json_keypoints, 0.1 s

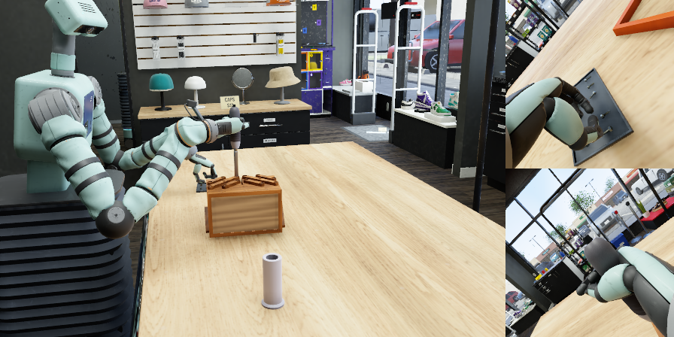R 553 -108 297, 46 89 -2, 89 -46 1, 0, tips 11 45 98, 17 27 97, 5 35 64. L 460 187 20, 0 -5 -100, -100 0 0, 0, tips 15 -30 90, 16 -49 92, 6 -36 62. Base. Camera 354 -1507 543, 16 95 -27, 99 -17 -3
{"right": {"points": [497.5, -214.6, 299.7, 543.6, -103.4, 296.7, 561.4, -112.6, 297.0], "thumb": [10.7, 45.0, 98.2], "index": [17.2, 26.7, 96.7], "middle": [5.1, 35.3, 64.3]}, "left": {"points": [460.1, 192.5, 140.3, 450.1, 186.6, 20.5, 470.1, 186.6, 20.5], "thumb": [14.6, -30.3, 90.2], "index": [15.5, -48.7, 91.5], "middle": [5.5, -36.5, 62.2]}, "base": [0.0, 0.0, 0.000]}

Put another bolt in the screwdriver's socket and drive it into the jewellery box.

{"right": {"points": [498.3, -214.7, 295.6, 544.4, -103.4, 293.8, 562.2, -112.6, 294.1], "thumb": [19.6, 58.1, 91.3], "index": [20.1, 14.8, 87.8], "middle": [5.2, 35.9, 61.7]}, "left": {"points": [460.6, 192.2, 140.2, 450.4, 186.2, 20.3, 470.4, 186.3, 20.3], "thumb": [14.6, -30.1, 90.2], "index": [15.2, -48.2, 91.8], "middle": [5.2, -36.6, 61.8]}, "base": [0.0, 0.2, 0.000]}
